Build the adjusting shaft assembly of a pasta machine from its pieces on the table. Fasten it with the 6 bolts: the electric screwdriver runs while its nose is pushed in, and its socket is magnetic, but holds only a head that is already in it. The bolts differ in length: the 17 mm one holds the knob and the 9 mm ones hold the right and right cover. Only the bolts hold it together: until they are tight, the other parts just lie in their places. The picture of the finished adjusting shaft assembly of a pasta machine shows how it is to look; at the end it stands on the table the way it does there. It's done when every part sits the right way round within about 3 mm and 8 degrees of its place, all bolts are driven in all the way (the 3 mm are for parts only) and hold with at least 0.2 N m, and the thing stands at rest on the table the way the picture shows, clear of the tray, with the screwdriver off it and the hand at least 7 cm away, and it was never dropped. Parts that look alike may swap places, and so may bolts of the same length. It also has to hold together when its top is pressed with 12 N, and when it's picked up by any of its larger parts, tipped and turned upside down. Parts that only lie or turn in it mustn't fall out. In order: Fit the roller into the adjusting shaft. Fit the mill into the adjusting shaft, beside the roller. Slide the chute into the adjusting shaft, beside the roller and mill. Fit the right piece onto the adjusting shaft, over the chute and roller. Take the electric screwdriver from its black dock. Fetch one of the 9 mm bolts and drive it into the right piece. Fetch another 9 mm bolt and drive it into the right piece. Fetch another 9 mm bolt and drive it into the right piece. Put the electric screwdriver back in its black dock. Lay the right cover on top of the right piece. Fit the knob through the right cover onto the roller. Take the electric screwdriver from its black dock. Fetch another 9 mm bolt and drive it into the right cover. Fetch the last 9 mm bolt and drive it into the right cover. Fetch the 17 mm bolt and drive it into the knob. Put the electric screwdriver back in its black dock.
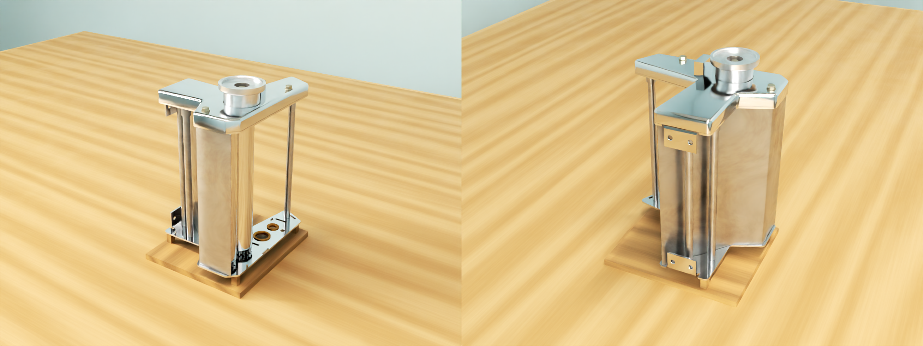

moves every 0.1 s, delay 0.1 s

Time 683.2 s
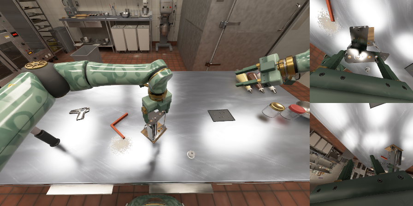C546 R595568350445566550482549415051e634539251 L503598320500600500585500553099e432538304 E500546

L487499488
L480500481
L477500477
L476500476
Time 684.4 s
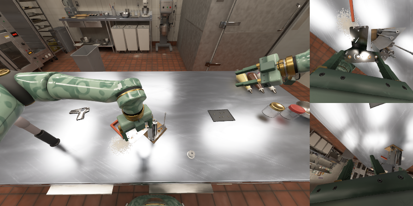C546 R595568350445566550482549415051e634539251 L483602301500600500585500553099e411541299 E500546

L500506499
L500502499
hold
hold
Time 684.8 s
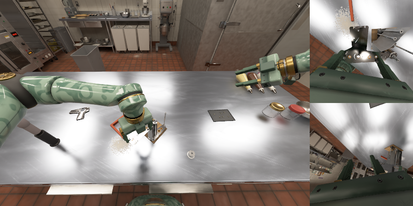C546 R595568350445566550482549415051e634539251 L483605301500600501585500553099e411543299 E500546

L501500499
L501500498
L501500497
hold
L501500498
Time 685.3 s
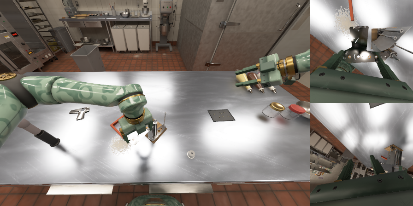C546 R595568350445566550482549415051e634539251 L484605301500600501584499554099e412543299 E500546

L501496499
L500489499
L500483500
L500481499
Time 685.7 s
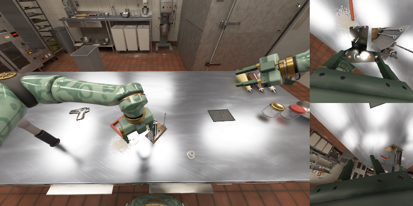C546 R595568350445566550482549415051e634539251 L484604301500600500585500553099e412542299 E500546

L500486499
hold
hold
hold
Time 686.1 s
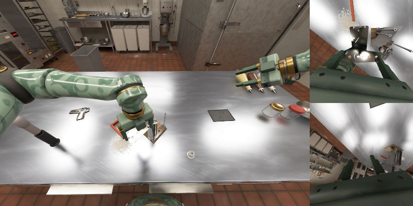C546 R595568350445566550482549415051e634539251 L484598300500600500585500553099e412539299 E500546

L500499500
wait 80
L499500500
L498503502
L497506504
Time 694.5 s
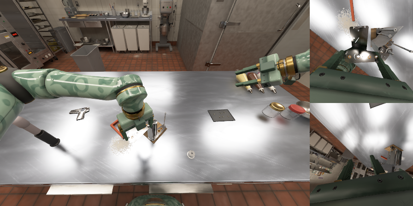C546 R595568350445566550482549415051e634539251 L484598301500600500585500553099e412539299 E500546

L498508503
L499509501
L500511499
L500511499
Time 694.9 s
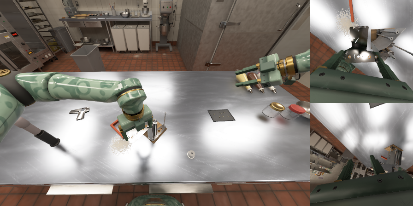C546 R595568350445566550482549415051e634539251 L483602302500600500585500553099e411541299 E500546

L500508499
L500504499
hold
hold
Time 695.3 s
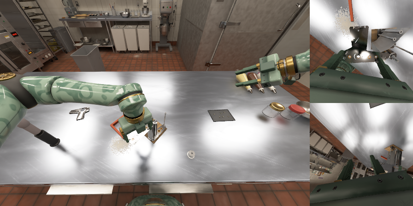C546 R595568350445566550482549415051e634539251 L483605302500600501585499553099e411543299 E500546

L500500498
L501500497
L501500497
L501500497
hold
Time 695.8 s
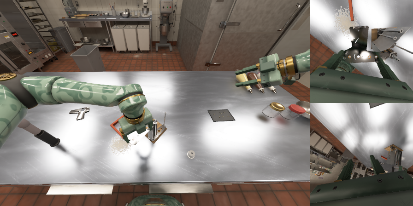C546 R595568350445566550482549415051e634539251 L484605301500600501584499554099e412543299 E500546

L500499498
L500493498
L500486498
L500482500
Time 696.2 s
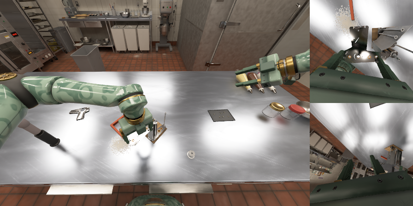C546 R595568350445566550482549415051e634539251 L484605300500600500585500553099e412542299 E500546

L500483501
L500489500
hold
hold
